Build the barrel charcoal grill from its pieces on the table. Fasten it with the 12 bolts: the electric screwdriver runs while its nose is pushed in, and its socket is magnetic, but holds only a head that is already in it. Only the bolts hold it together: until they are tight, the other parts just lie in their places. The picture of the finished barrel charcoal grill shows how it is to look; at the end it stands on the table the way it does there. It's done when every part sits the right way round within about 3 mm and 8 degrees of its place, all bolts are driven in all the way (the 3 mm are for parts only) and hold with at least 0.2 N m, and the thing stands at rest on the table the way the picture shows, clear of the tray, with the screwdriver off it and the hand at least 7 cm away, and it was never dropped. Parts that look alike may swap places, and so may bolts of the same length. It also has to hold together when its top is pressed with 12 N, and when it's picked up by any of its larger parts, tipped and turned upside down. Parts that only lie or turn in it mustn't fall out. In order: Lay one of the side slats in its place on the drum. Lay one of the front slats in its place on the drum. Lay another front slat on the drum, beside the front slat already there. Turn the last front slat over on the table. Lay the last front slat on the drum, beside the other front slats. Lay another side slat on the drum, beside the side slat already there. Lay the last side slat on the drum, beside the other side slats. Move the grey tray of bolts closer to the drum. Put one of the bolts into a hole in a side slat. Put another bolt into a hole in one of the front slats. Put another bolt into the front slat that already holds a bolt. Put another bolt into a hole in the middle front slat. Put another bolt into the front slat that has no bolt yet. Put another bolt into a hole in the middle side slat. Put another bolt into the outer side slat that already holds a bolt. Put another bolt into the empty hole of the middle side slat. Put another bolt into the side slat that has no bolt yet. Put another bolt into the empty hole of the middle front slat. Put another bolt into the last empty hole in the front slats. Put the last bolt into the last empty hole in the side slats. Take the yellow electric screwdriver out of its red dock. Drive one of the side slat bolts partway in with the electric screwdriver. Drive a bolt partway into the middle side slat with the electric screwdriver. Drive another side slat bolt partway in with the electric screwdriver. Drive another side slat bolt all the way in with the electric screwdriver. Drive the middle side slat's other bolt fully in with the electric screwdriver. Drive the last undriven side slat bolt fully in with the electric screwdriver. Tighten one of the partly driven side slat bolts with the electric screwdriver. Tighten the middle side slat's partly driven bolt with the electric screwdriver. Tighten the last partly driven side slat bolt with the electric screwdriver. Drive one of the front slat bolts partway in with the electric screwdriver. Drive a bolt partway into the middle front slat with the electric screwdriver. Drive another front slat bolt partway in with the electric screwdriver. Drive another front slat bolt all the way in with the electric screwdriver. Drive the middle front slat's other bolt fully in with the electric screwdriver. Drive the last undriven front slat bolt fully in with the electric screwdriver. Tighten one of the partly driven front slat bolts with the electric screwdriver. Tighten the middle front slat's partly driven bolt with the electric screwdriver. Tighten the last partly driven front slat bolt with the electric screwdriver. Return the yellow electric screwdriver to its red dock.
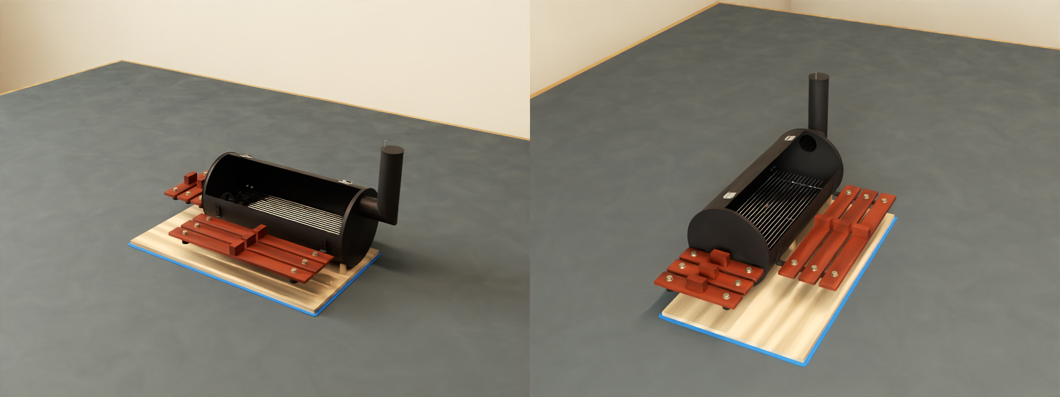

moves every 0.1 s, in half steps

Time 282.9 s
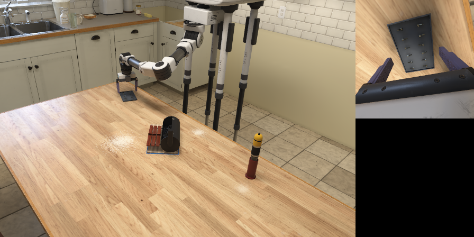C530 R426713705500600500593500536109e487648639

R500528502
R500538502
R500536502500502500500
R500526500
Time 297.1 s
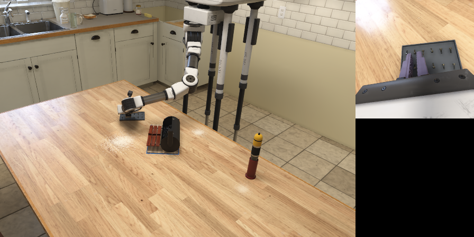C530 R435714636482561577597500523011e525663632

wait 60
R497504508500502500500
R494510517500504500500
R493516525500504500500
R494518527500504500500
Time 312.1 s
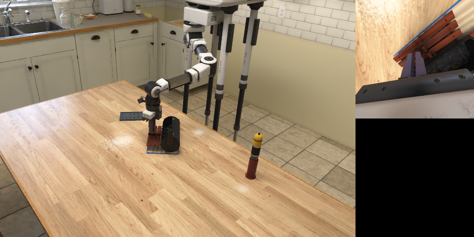C530 R479703565498600502543499590006e547633623

R536510438489474477500
R528512454493478479500
R516514471494486485500
R506510487497492492500
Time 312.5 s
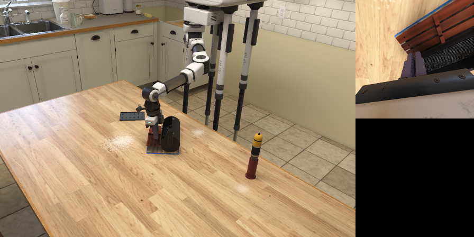C530 R485705555512599497528500596006e538632622

R503506495
hold
hold
hold
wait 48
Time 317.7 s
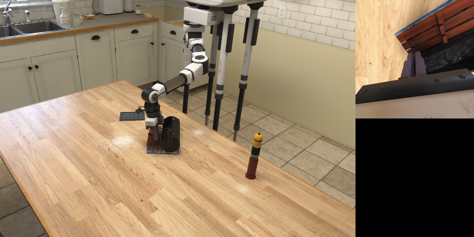C530 R485706554513599496527500596006e537632622

R500504500
R500510500
R498516500
R500516500
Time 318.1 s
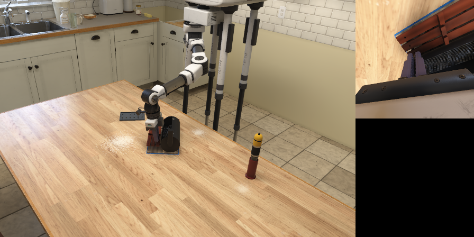C530 R485708554513599496527500596006e537633622

R500514500
R500510500
R500506500
R500504500
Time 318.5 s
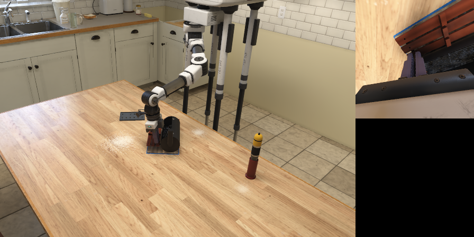C530 R485710554514599496527500596006e536634622

hold
R500502500
R502502500
hold
R502500500497500494500
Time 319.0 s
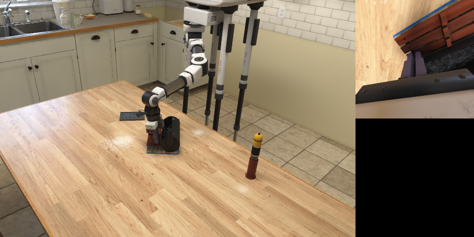C530 R485710554513599496527500596006e537635622

R500500500494500485500
R496502501493500477500
R494504501492500473500
R494502501495500478500
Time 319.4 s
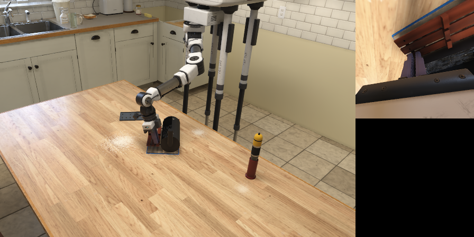C530 R485711554528596492527500596006e530634622

hold
hold
hold
hold
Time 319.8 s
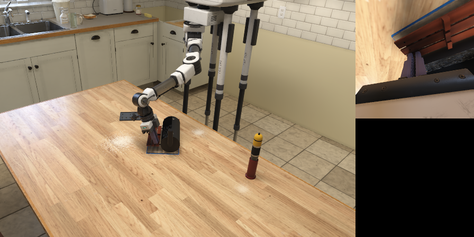C530 R484711554532594491527500596006e527634622

hold
R500500500500500500505
hold
hold
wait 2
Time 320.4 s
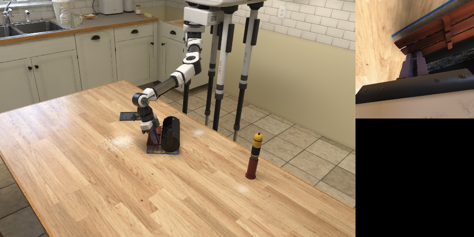C530 R484711554532594491527500596011e527634622

hold
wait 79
R500494500
R500484500
R495474507501506506500
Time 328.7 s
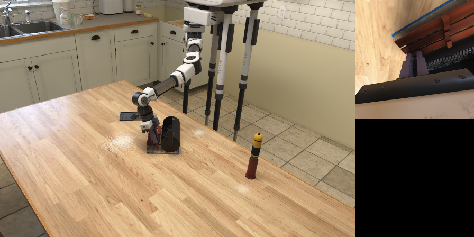C530 R484709554532594491527500596011e527633622

R485468522504516516500
R477472536507522521500
R470482545512524525500
R465492551514526524500
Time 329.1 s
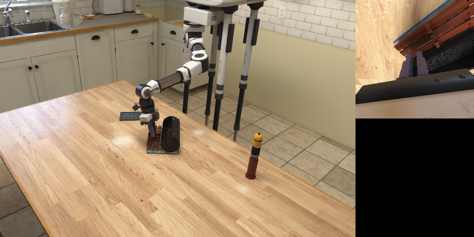C530 R481704560520598491539501592011e538630622

R463496556514528524500
R462496558516526524500
R460496558516526524500
R458498559518526524500e519530507
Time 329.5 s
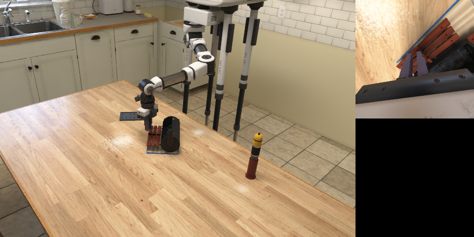C530 R472703573499600500558500581011e546632623

R458500560519526522500
R458500560519526522500
R456500563521526521500
R458500562523526519500
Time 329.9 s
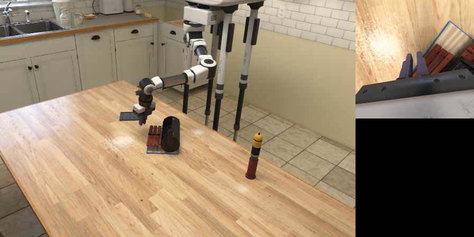C530 R462703586485598516573500569011e548639624

R456500563523526517500
R456502563523526517500
R458504562522528515500
R458504560524528515500
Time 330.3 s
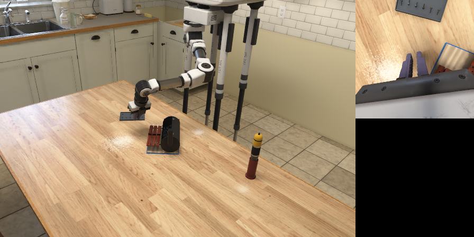C530 R453703599478591535585500553011e543644625

R458506560524526513500
R460508558526526512500
R462508558526526510500
R464510558525526509500
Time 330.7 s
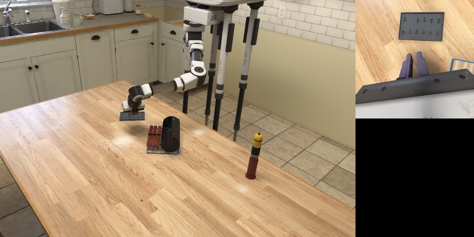C530 R444704612479580556594500535011e534650626

R463514556527526508500
R465520551527526506500
R470528547527526504500
R479534535521520503500
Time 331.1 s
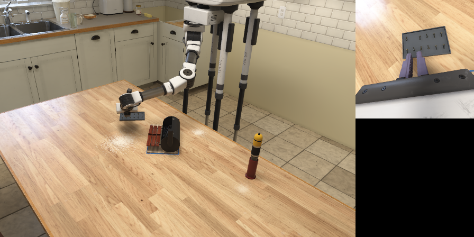C530 R437708623488567574599500516011e519654629

R487538520512512502500
R495530507506506501500
hold
hold
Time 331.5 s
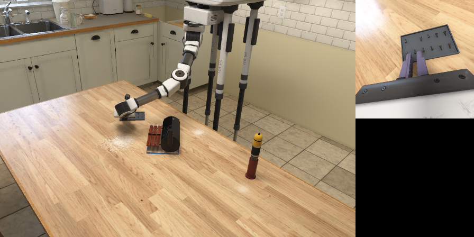C530 R435714626492561579599500510011e511657631

hold
hold
hold
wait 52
R499506508500498500500
